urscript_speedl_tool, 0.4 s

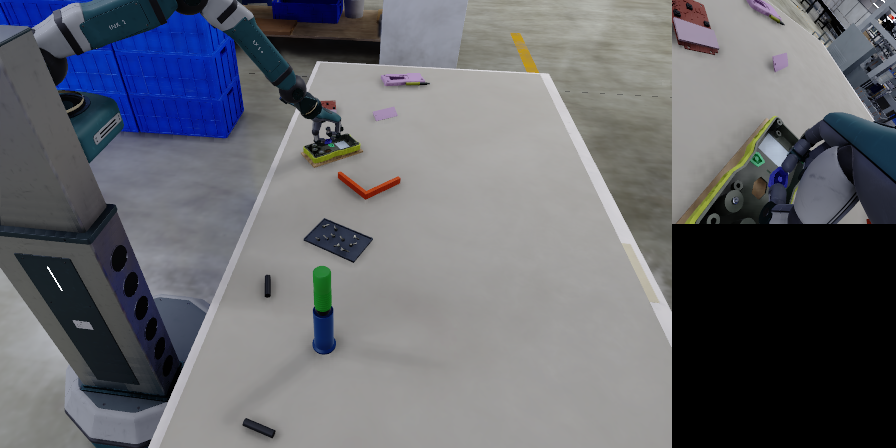R -25 747 1234, 2 100 -3, 86 0 51, 9, tips 18 29 107, 18 62 108, 7 44 66. Base. Camera 1551, 0 66 75, 100 0 0

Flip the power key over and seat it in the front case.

speedl(in_tool([0.000, 0.000, 0.006, 0.00, 0.00, 0.00]), a=5)
rq_move(243)
set_thumb([0.000, 0.000, 0.000])
set_index([0.000, 0.000, 0.000])
set_middle([0.000, 0.000, 0.000])
set_base([0.000, 0.000, 0.000])
